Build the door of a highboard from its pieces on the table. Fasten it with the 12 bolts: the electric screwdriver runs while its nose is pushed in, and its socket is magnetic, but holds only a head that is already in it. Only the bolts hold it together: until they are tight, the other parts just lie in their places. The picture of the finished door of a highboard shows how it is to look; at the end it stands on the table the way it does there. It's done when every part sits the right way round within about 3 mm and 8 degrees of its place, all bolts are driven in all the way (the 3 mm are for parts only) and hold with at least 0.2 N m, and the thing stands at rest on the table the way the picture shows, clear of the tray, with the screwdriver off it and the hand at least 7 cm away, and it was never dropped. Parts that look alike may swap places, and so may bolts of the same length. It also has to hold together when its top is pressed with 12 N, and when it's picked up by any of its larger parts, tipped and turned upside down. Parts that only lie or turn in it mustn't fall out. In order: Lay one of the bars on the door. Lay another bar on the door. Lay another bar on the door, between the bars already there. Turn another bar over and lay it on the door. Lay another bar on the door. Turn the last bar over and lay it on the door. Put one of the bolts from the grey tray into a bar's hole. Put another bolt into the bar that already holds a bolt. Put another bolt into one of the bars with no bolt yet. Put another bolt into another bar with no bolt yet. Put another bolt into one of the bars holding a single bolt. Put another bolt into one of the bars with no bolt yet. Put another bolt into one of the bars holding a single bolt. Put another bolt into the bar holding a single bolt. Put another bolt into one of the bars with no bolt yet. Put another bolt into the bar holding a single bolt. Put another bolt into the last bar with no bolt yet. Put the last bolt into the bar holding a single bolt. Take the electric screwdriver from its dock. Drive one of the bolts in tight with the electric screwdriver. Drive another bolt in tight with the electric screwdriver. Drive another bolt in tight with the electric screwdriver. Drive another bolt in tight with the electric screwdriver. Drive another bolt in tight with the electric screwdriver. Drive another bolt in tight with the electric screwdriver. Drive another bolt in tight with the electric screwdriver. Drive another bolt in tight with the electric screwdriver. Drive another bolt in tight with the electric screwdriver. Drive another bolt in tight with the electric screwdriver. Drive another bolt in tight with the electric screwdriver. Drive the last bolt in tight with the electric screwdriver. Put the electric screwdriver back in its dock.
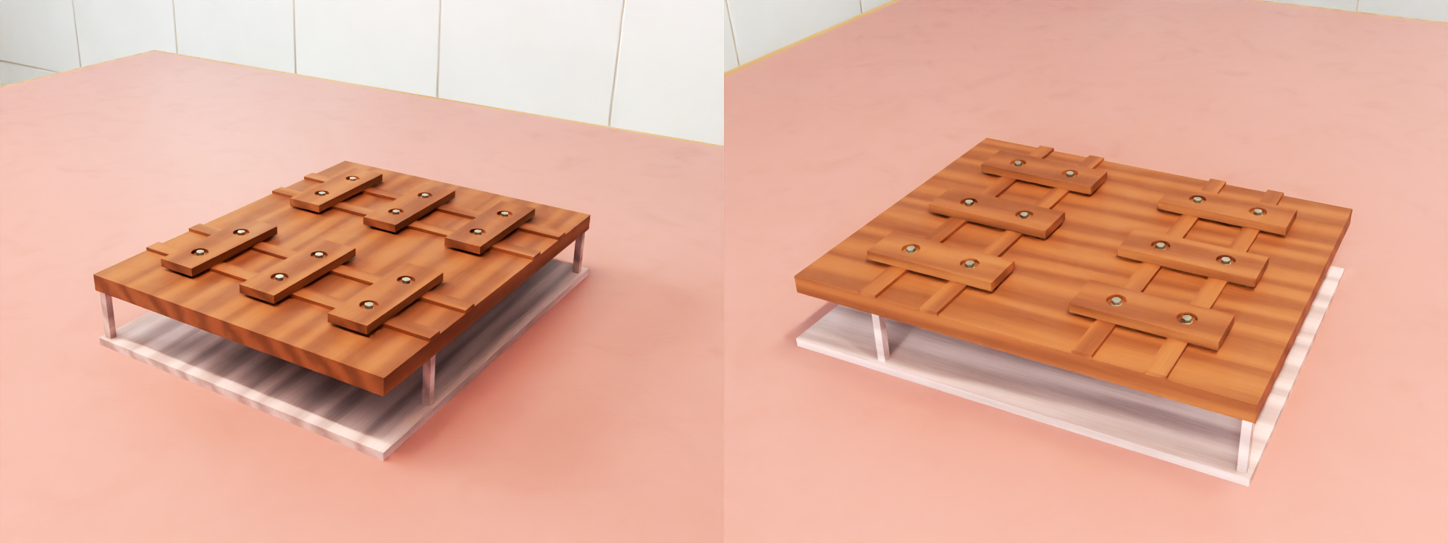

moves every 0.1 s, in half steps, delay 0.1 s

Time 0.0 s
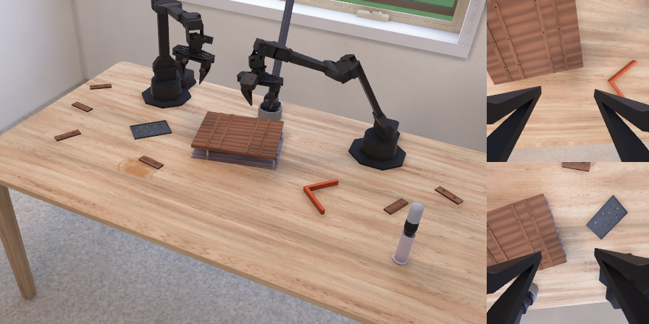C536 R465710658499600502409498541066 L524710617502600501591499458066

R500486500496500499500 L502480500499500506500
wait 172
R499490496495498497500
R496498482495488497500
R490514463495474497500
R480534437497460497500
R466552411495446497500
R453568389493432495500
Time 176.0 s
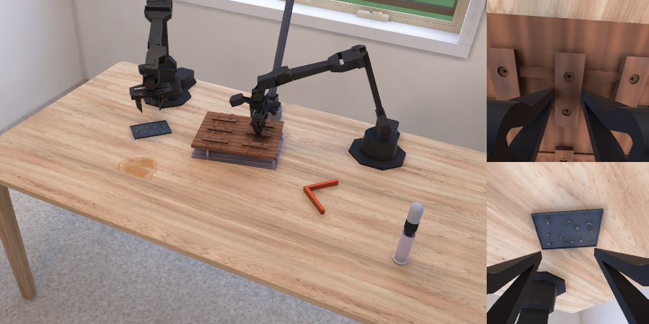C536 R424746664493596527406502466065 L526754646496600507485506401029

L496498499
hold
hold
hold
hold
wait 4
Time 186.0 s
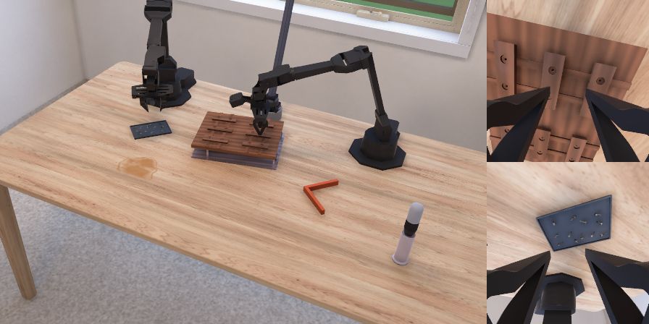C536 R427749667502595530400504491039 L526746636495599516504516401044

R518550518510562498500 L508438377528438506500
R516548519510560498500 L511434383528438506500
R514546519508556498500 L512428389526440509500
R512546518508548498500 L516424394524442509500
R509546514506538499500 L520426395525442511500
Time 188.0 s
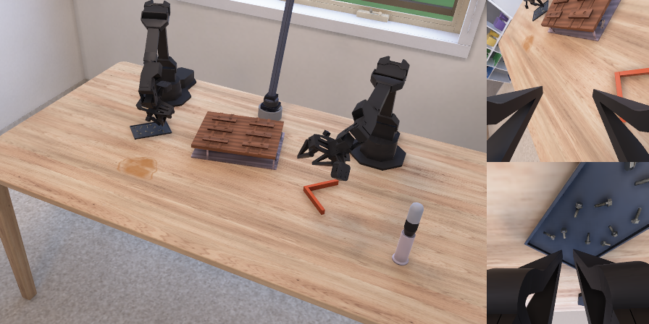C536 R433767673520592533410504544013 L560721556432567530573557537062

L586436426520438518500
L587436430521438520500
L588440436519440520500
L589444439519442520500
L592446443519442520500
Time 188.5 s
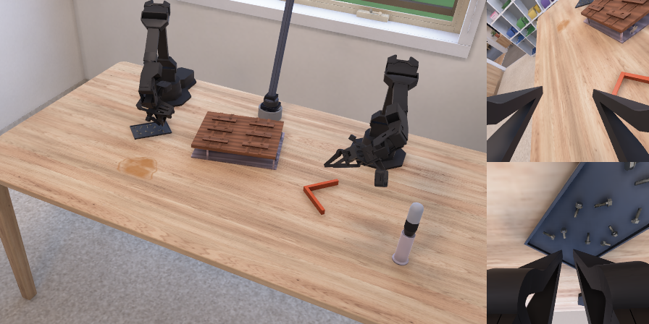C536 R433767673520592533410504544013 L577715541418556509544553573062

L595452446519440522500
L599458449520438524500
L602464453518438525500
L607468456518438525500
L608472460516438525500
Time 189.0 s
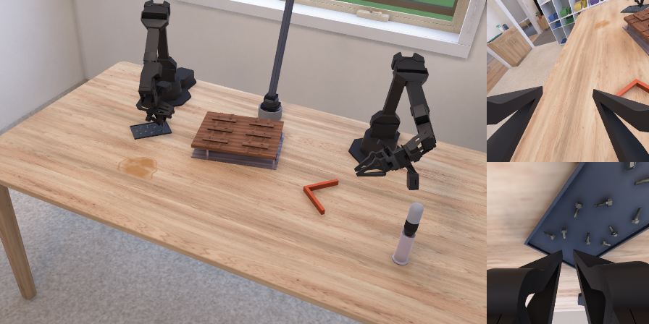C536 R433767673520592533410504544013 L596712530412545483504541591062

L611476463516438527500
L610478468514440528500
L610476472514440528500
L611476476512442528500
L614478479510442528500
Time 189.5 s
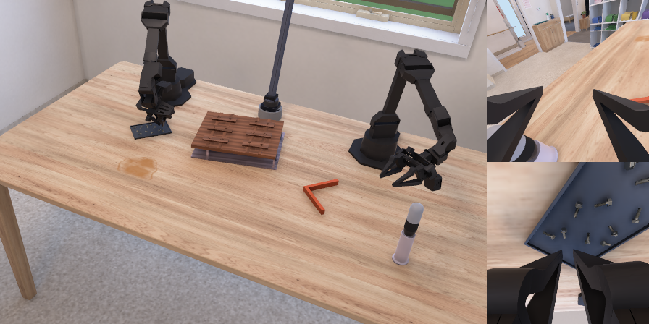C536 R433767673520592533410504544013 L617713523418535454461524589062

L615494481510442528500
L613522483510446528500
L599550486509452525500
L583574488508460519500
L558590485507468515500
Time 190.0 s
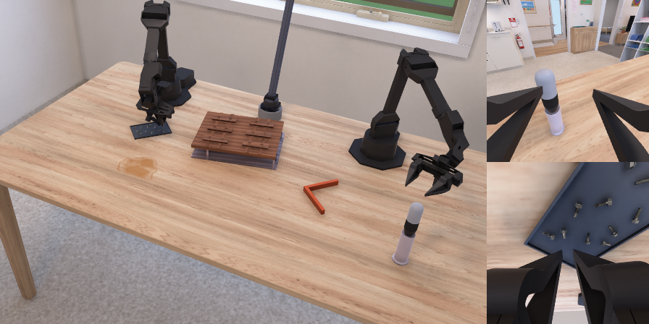C536 R433767673520592533410504544013 L638719519434528431429506570062

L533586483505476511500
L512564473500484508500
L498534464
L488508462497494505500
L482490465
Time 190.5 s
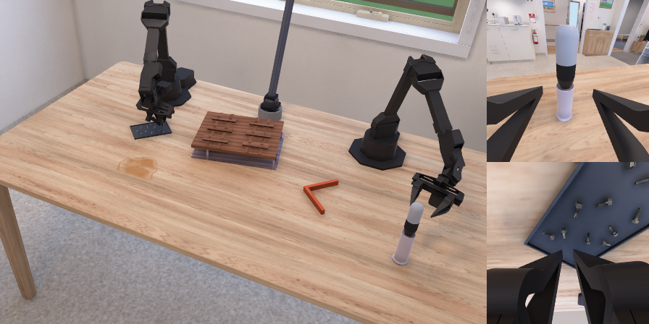C536 R433767673520592533410504544013 L644735515442527423420498560062

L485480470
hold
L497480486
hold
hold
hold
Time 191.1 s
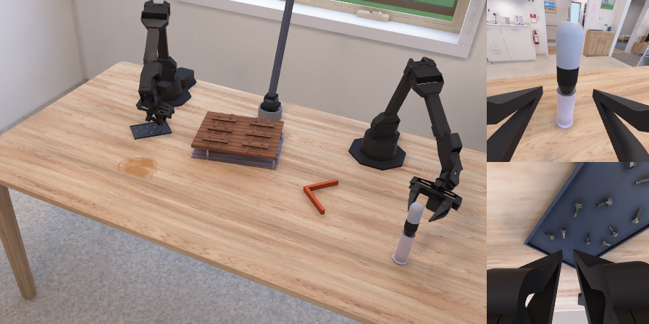C536 R433768673520592533411504545013 L642735512442527423420498559062

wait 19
R499494496
R500486490496502501500
R499476488494502501500
R497468486492504500500
R494460481490510500500
R487458478490522500500
R476460475492536500500
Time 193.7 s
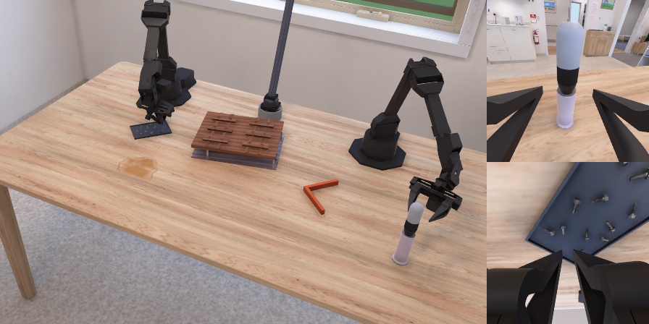C536 R433766673521592533411504545013 L642735512442527423420498559062

R467468472492550502500
R461472470492560502500
R459478470492566502500
R457480471492568500500
R455482471492570500500
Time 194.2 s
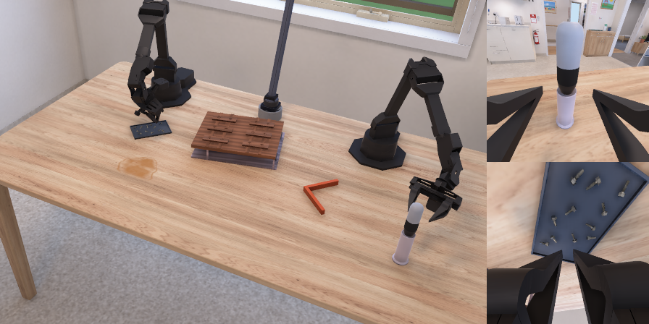C536 R427762670530593523433503574013 L642735512442527423420498559062

R453484473494570499500
R456486475494568499500
R456486477496566499500
R456484479495566497500
R453482482495566497500
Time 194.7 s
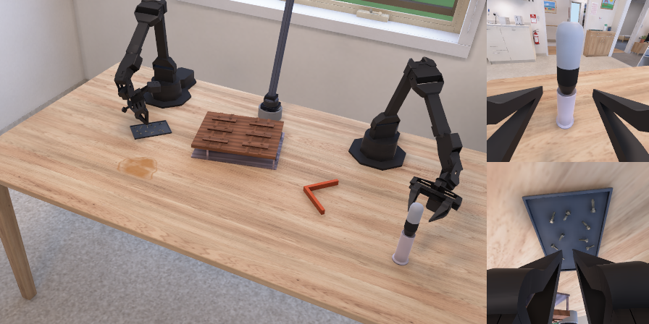C536 R418762666537593507474504596013 L642735512442527423420498559062

R452484486495566497500
R453490490497560497500
R461502490497550497500
R467514491500538498500
R478522493
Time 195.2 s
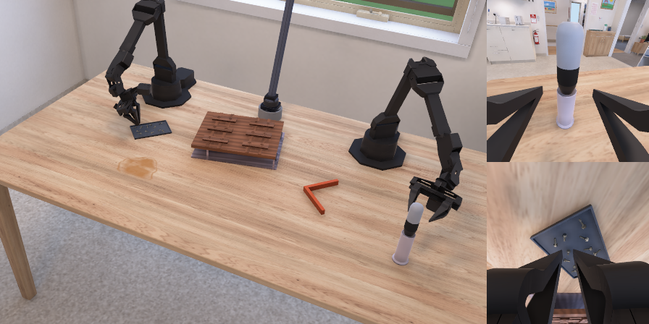C536 R410762664539592491514504599013 L642735512442527423420498559062

R485526495
R491520498
R496512499
hold
hold
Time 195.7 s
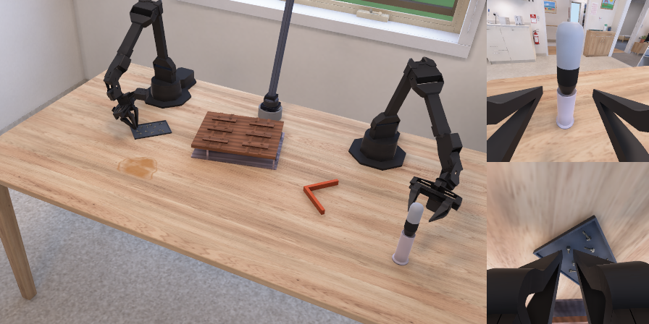C536 R408766663539592489520503598013 L642735512442527423420498559062

hold
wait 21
R496500501
R496508501
R497514503
R497516503
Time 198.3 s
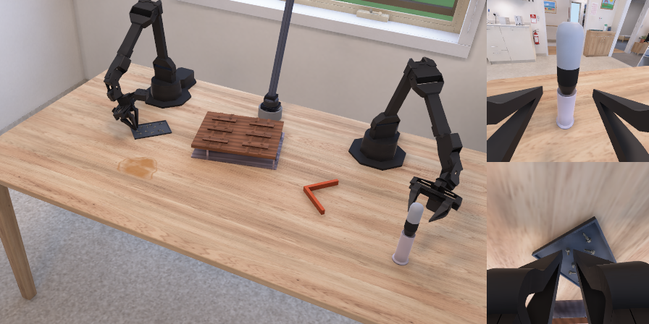C536 R408767663539592489520503598013 L642735512442527423420498559062

R496514501
hold
hold
hold
R496500501
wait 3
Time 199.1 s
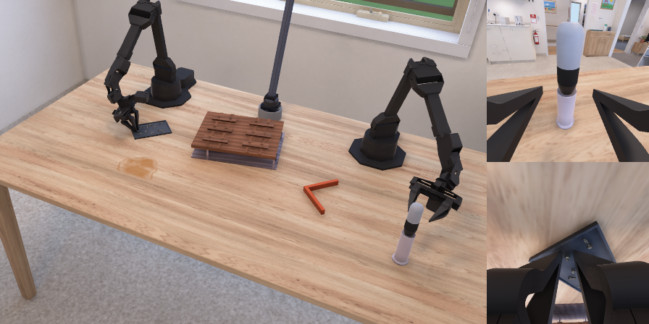C536 R408770663539591489521503598013 L642735512442527423420498559062

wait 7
R496500501498502500487
hold
hold
hold
hold
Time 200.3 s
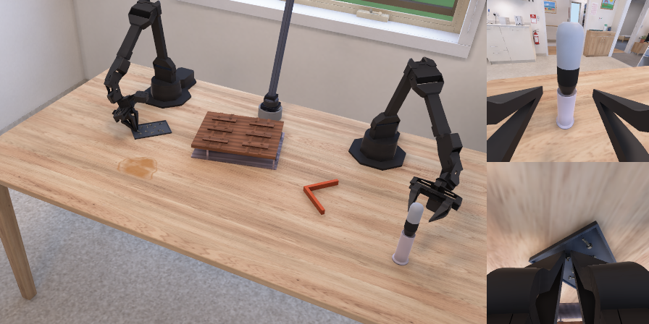C536 R408770663539591488521503598006 L642735512442527423420498559062

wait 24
R495492497
R496482491495500503500
R495470489
R499460484493498506500
R505448474493492508500
R516442460493482514500
R532442442492470520500
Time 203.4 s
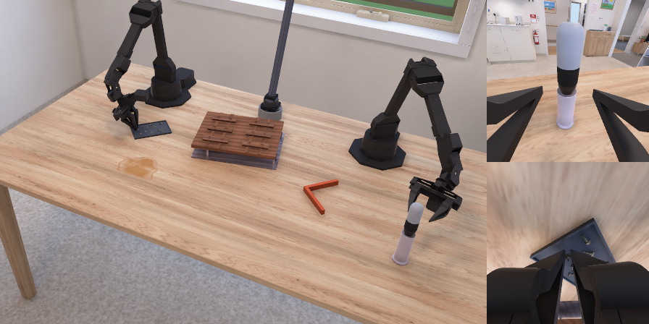C536 R408767663539591489521503598006 L642735512442527423420498559062

R549448424493458526500
R563452413492452530500
R572456410491448533500
R579460411489446535500
R585460410485444536500
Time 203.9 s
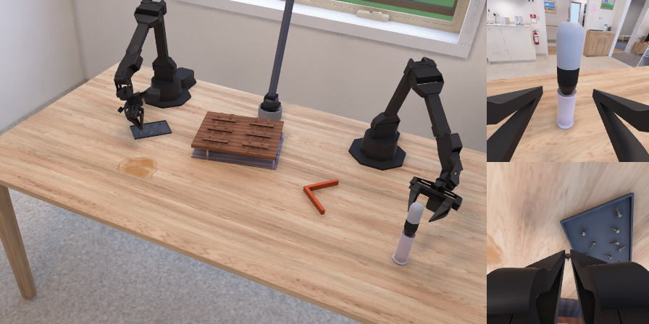C536 R417760652526596496495506600006 L642735512442527423420498559062

R591460410481442537500
R600458415479442535500
R607454419477442536500
R614452422475442534500
R625450425472442533500
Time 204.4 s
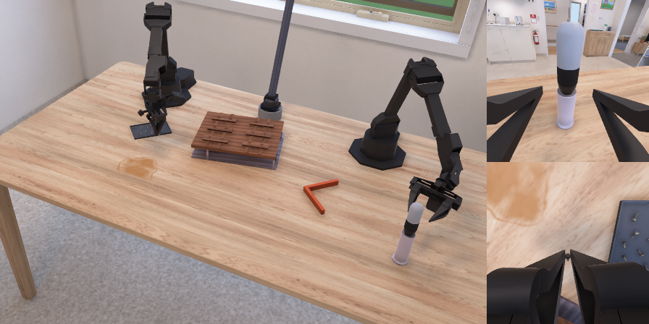C536 R435755637504600493455508589006 L642735512442527423420498559062

R634450430470442529500
R644452436469442527500
R651460442467442526500
R655466450464442524500
R657468457462440523500
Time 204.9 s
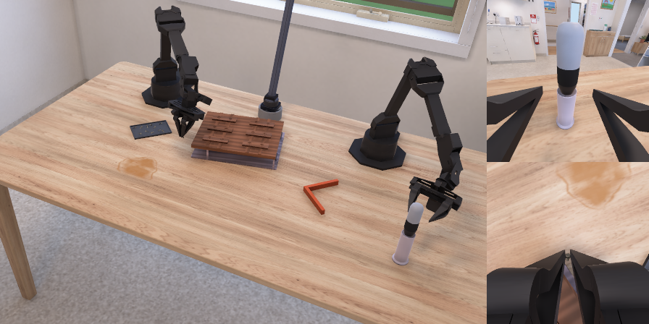C536 R460749625490596476423508564006 L642735512442527423420498559062

R656466464462442521500
R657466470461442519500
R659466477460444515500
R661466487460444513500
R661466495461446509500
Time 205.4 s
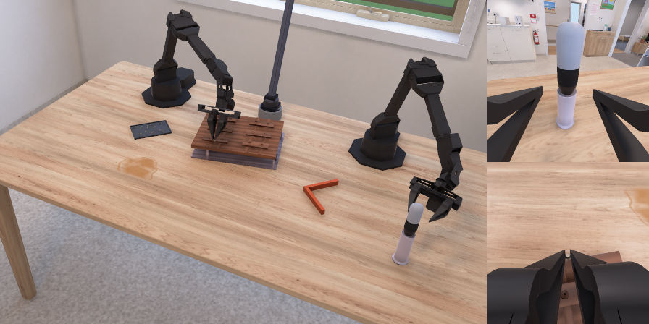C536 R489747620490587451404505528006 L642735512442527423420498559062

R657466505462448506500
R650470510464452504500
R642472514466456503500
R622482516472462502500
R594494518478470501500
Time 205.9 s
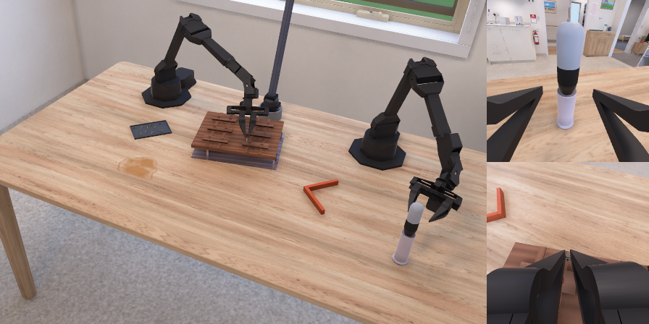C536 R515746621503575434400500497006 L642735512442527423420498559062

R563502515485480499500
R535504511
R516504509494496499500
R510502506
R508498507
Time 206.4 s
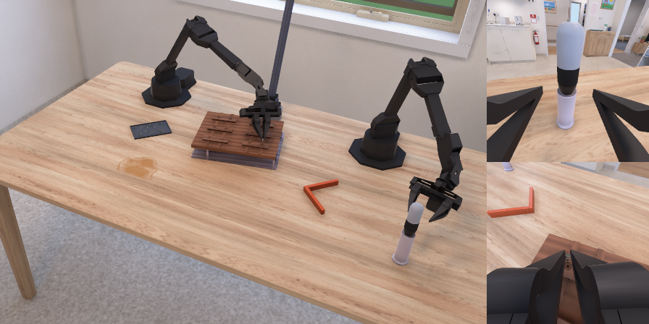C536 R529749624512568428402497481006 L642735512442527423420498559062

hold
hold
hold
hold
hold
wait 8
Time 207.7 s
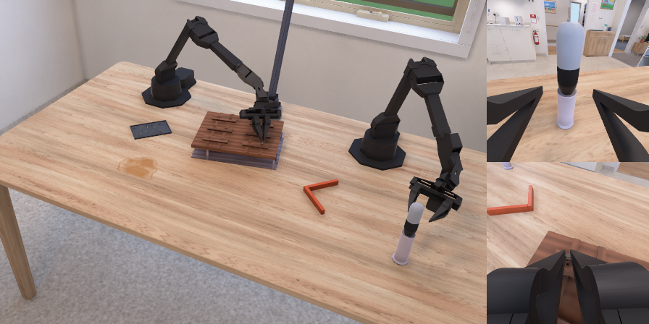C536 R529750625512568427402496481006 L642735512442527423420498559062

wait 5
R507490503
R502498500
R502504500
R500506502
R498502498
R494496493
R498492498
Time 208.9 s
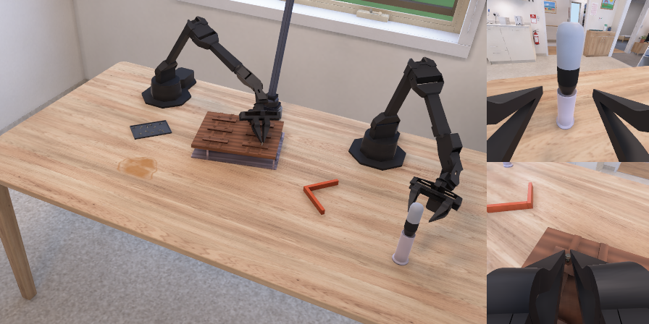C536 R529752625512568427402497481006 L642735512442527423420498559062

R506490507
R509490512
hold
R506490507
R497490497
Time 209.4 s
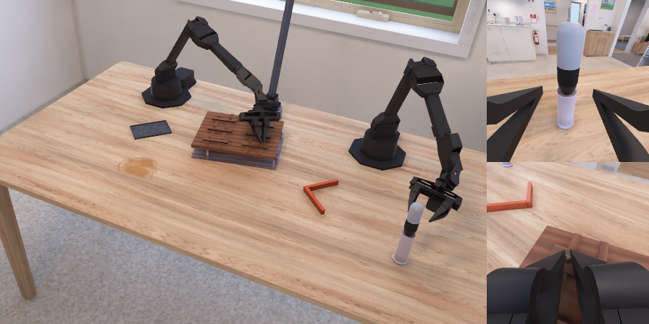C536 R529753625512567427402497481006 L642735512442527423420498559062

R492490492
hold
R497488497
R504486507
R507488513
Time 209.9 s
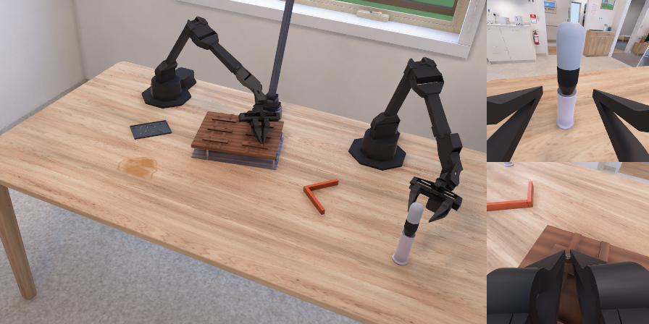C536 R529754625513567427402497480006 L642735512442527423420498559062

R509488512
R504488507
R497490497
R494490493
R494490491
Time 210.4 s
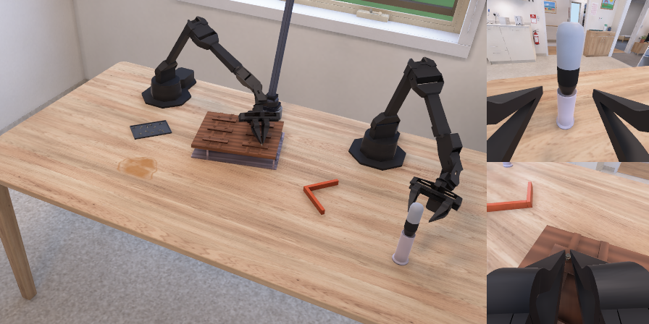C536 R529754625512567427402497481006 L642735512442527423420498559062

R497492495
R502494500
R502494502
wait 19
R503494503500500498514
R503494503500500498505
R505494503
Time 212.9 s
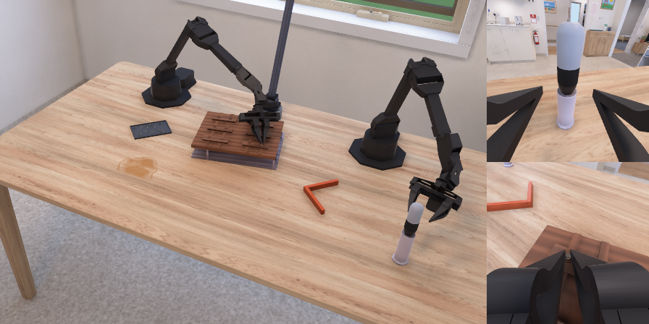C536 R529754625513567427402497480008 L642735512442527423420498559062

R508472498497500497500
R510444492494500493500
R510430490494500491500
R503422487494502489500
R483424487497508488500
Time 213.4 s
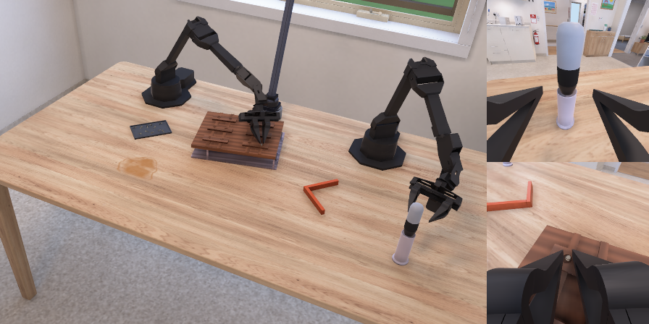C536 R529754625512567427402496480011 L642735512442527423420498559062

R456430487502516489500
R422438482510528490500
R393448480516538490500
R371454481522546487500
R355456485525552484500
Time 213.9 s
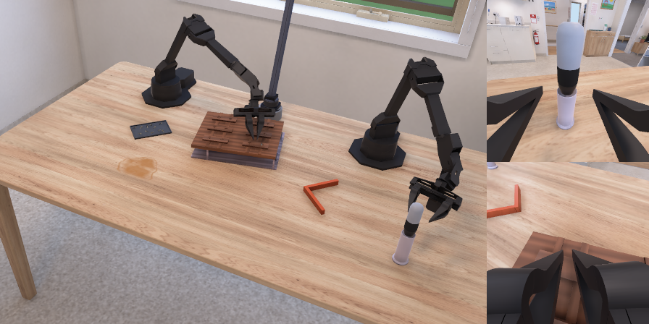C536 R521749624506572431400500492011 L642735512442527423420498559062

R355460493529554481500
R362464504529554481505
R365468511528554479500
R367470517526556478500
R367470521525556476497
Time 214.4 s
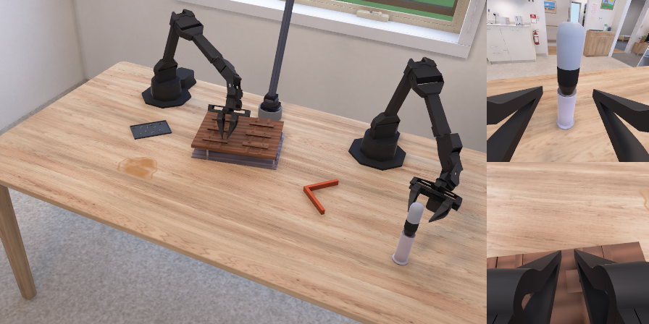C536 R493748624490586449404506528016 L642735512442527423420498559062

R368472523525556474500
R371474528523556473500
R374478534522556471500
R376484540522558471500
R375490546522558469500
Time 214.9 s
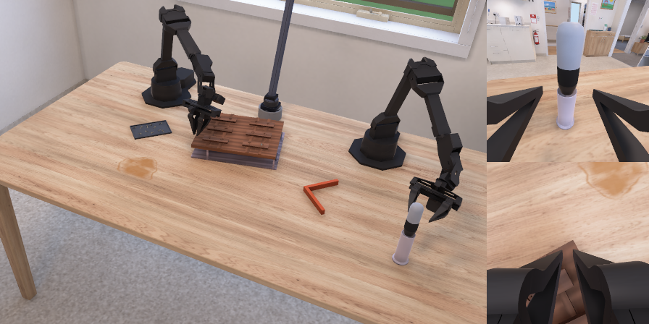C536 R468749629489595472423509563013 L642735512442527423420498559062

R380496551519556467500
R389502553515554468500
R398504557513554466500
R405506560511554467500
R409506561509554465500
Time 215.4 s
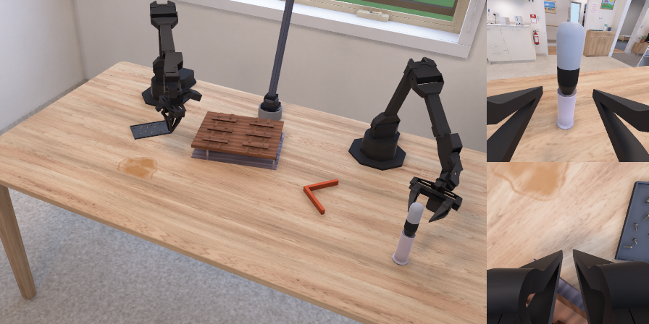C536 R444752640502600491454509588013 L641735512442527423420498559062

R413506560507554466500
R419508561504554464500
R424510564504554462500
R430512563502552465500
R439516558499548467500
